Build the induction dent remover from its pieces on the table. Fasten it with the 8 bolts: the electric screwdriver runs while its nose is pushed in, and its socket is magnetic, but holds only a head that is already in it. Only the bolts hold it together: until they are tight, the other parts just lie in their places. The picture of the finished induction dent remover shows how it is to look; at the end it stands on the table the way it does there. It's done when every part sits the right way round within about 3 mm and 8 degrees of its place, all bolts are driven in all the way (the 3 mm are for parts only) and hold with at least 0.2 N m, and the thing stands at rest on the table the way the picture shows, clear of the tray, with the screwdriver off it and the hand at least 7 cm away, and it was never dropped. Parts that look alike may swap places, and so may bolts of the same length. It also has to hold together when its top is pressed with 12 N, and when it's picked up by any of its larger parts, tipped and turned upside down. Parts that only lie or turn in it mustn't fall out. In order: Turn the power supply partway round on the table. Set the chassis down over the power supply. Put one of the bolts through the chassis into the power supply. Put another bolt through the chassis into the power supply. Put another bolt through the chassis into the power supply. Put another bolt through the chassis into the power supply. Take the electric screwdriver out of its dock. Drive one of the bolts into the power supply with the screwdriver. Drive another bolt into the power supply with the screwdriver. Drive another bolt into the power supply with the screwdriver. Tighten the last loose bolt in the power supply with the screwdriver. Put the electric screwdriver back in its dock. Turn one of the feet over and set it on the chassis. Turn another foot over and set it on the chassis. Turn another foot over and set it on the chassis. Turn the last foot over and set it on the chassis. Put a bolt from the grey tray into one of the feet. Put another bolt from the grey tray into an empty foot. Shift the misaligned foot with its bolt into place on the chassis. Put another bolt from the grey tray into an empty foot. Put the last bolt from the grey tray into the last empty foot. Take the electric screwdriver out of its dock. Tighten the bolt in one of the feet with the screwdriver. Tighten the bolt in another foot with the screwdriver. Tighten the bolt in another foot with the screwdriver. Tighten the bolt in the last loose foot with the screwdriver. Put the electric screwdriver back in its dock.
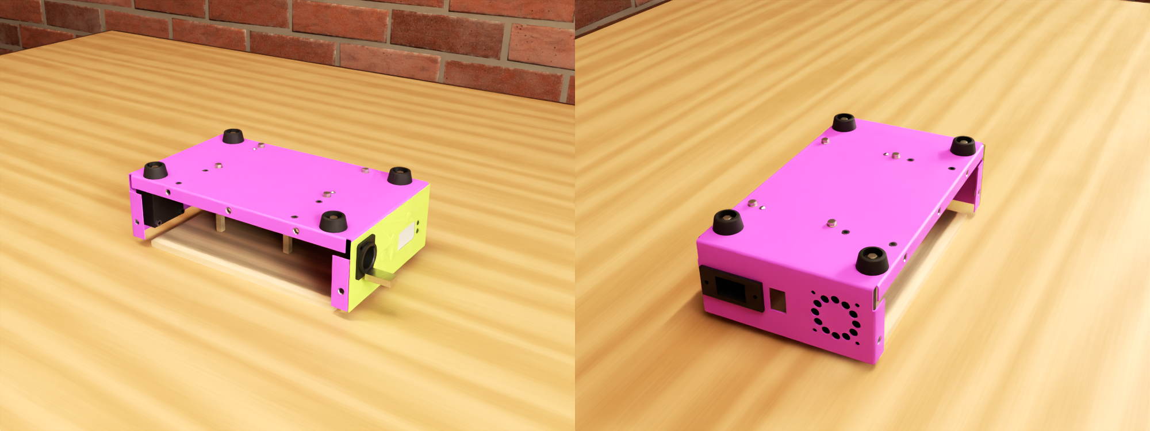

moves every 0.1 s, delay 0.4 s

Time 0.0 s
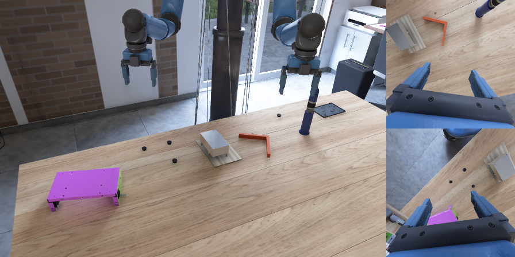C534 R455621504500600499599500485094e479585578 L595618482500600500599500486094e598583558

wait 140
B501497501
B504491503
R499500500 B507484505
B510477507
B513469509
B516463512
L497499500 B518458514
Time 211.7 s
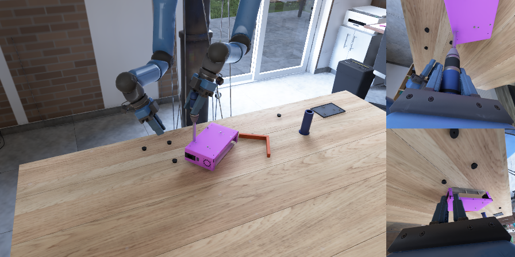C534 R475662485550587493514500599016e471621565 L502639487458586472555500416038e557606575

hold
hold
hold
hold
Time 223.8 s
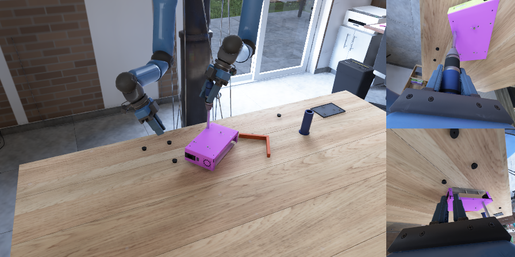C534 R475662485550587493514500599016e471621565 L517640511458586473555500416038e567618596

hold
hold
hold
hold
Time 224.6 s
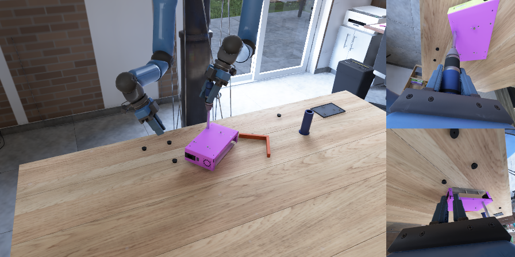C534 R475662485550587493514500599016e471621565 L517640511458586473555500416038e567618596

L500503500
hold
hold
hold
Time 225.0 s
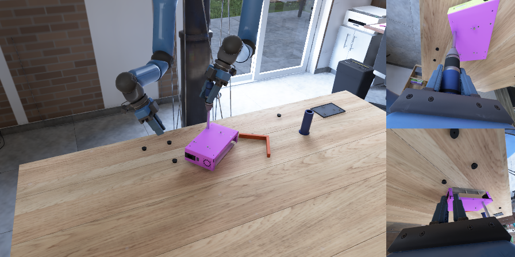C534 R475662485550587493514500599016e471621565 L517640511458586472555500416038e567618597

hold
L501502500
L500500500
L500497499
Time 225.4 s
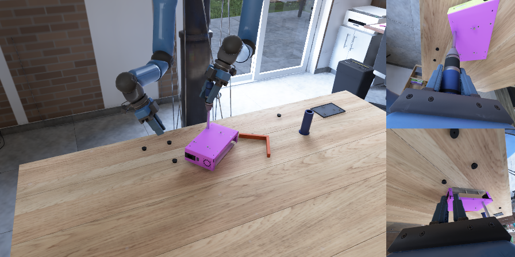C534 R475662485550587493514500599016e471621565 L517640511458586472555500416038e567618597

L501492499
L502486498
L506482496
L511484493
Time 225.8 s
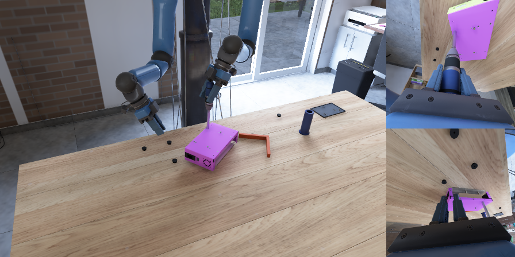C534 R475662485550587493514500599016e471621565 L517640511458586472555500416038e567618597

L520489486
L526496482
L523504485
L517509490
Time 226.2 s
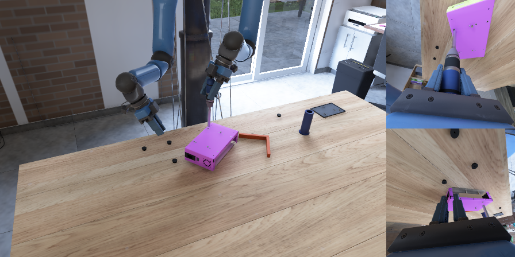C534 R475662485550587493514500599016e471621565 L519634509458586472555500416038e567617593

L509509497
L502505501
hold
hold
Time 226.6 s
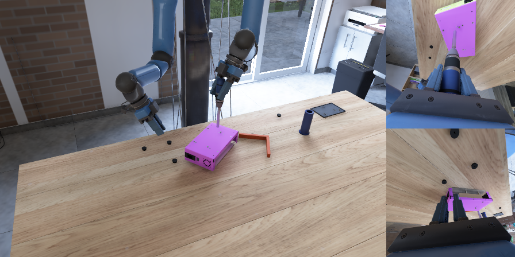C534 R475662485550587493514500599016e471621565 L529634503458586473555501416038e569616590

hold
hold
hold
hold
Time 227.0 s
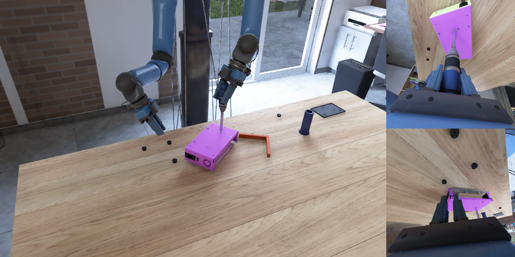C534 R475662485550587493514500599016e471621565 L530636502458587473555500416038e570616590

hold
hold
hold
hold
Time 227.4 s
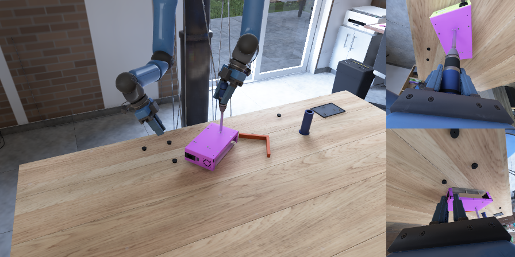C534 R475662485550587493514500599016e471621565 L530636502458587473555500416038e570616590

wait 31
L500501501
L501505501
L501507501
L501504500
L501505500
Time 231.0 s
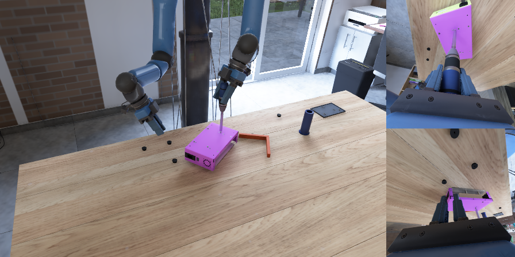C534 R475662485550587493514500599016e471621565 L530637502458587473555500416038e570616590

L501505500
L500505500
L500506500
L500505500
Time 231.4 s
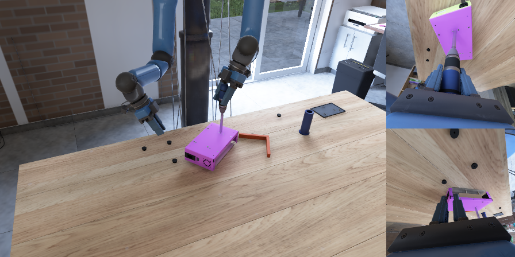C534 R475662485550587493514500599016e471621565 L531638502458586472555500416038e570617591

hold
L500503500
hold
hold
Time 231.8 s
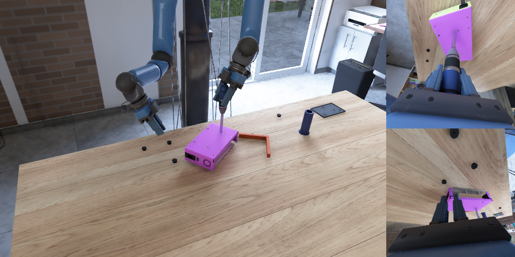C534 R475662485550587493514500599016e471621565 L531639502458587473555500416038e570617591

hold
hold
hold
hold
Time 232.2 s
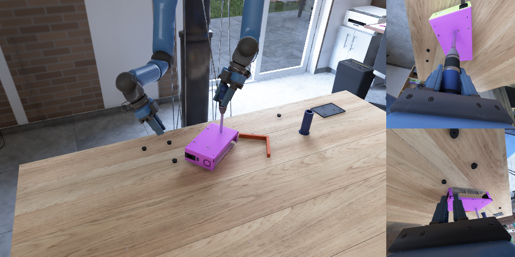C534 R475662485550587493514500599016e471621565 L531639502458587473555500416038e570617591

hold
hold
hold
hold
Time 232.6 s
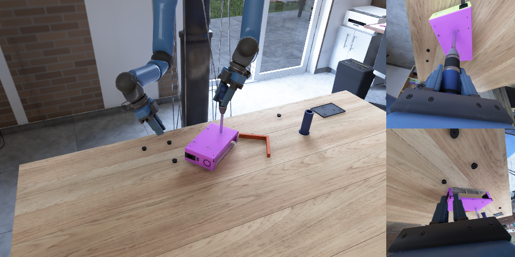C534 R475662485550587493514500599016e471621565 L531639502458587473555500416038e570617591

hold
L500503500
hold
hold
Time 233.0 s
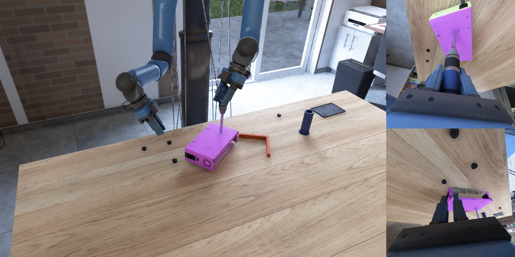C534 R475662485550587493514500599016e471621565 L531639502458587473555500416038e570617591

L500503500
hold
hold
L500504500
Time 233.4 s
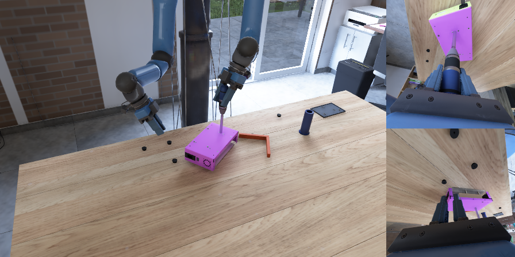C534 R475662485550587493514500599016e471621565 L531639502458587473555500416038e570617591

hold
L500503500
hold
hold
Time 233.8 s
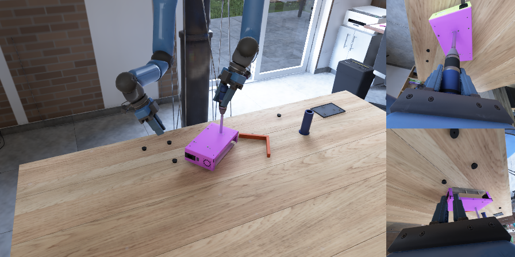C534 R475662485550587493514500599016e471621565 L531640502458587473555500416038e570617591

hold
hold
L500503500
L500504500
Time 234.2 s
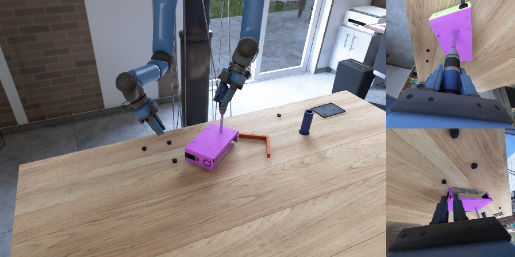C534 R475662485550587493514500599016e471621565 L531640502458587473555500416038e570617591

hold
hold
hold
hold
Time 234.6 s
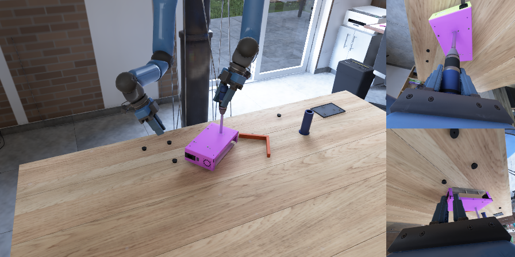C534 R475662485550587493514500599016e471621565 L531640502458587473555500416038e570617591

hold
hold
hold
hold
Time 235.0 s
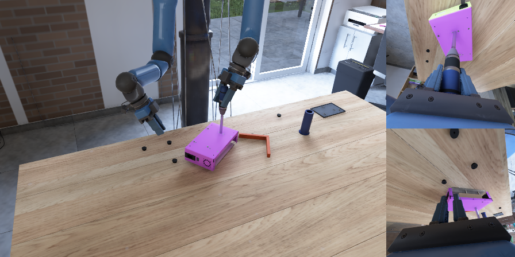C534 R475662485550587493514500599016e471621565 L531640502458587473555500416038e570617591

hold
hold
hold
L500504500
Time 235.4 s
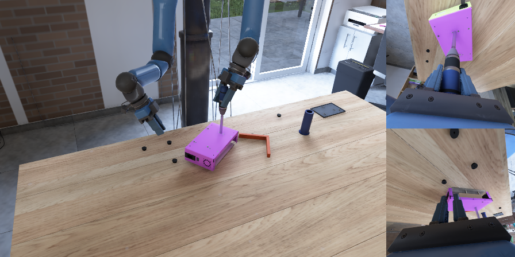C534 R475662485550587493514500599016e471621565 L531640502458587473555500416038e570617591

L500505500
hold
hold
L500505500
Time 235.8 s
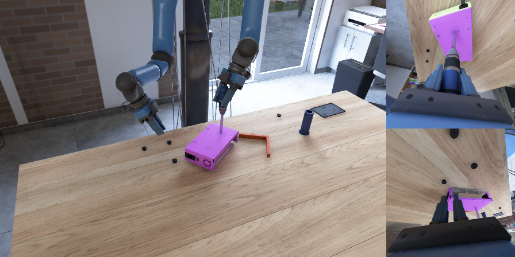C534 R475662485550587493514500599016e471621565 L531640502458587473555500416038e570617591

hold
hold
hold
L500505500
hold
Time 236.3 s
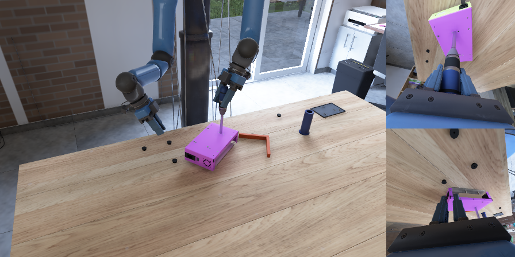C534 R475662485550587493514500599016e471621565 L531641502458587473555500416038e570617591

hold
hold
hold
L500506500
hold
L500505500
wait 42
L501504500
L501501500
L501497500
L500492500
L500487500
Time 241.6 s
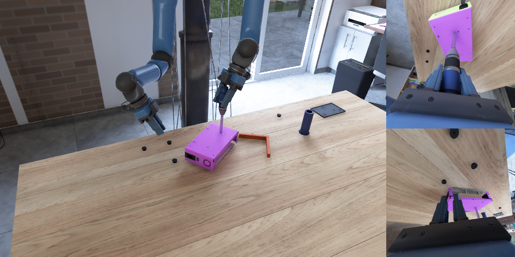C534 R475662485550587493514500599016e471621565 L531641503458587473555500416038e570617592

L500480500
R499500501 L504481501500499500500
R497501502500501501508 L511484502500497500500
R495503503501502503500 L523488504500494500500
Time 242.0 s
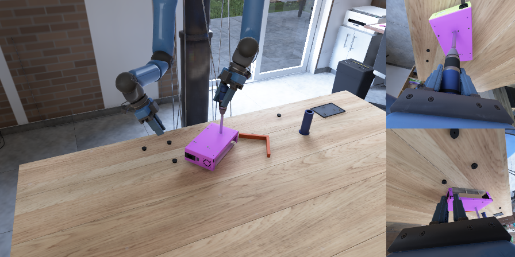C534 R475662485550587493514500599016e471621565 L531638502458587473555500416038e570617591

R492505504501503505519 L536493507501490500500
R491506505501503507500 L545495508501487500500
R491506507502503507511 L549496507501485500500
R490506507503503507500 L551495508500484499500
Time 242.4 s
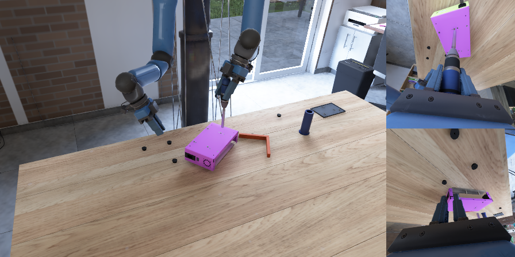C534 R474663485549587493515500599016e471621565 L533631503459587472557500418038e570616589

R489506506502503507500 L551495511500484499500
R489507506502503507500 L551495511501484500500
R489507506502504508500 L551496511501484500500
R490507506502504508500 L551497511500484499500
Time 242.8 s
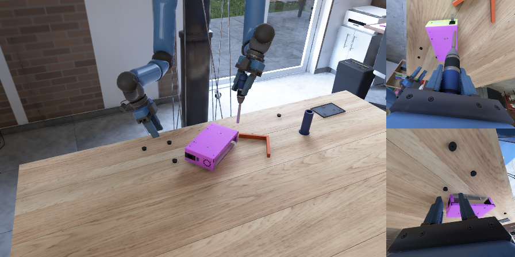C534 R470666488539592493520499598038e472621567 L554629506465587464573501432038e576619597

R491508507502503507500 L552495511500484499500
R490508507502503507500 L551493511500483499500
R490507507502503508500 L549493511500483499500
R489507507502504508500 L550493512500483499500
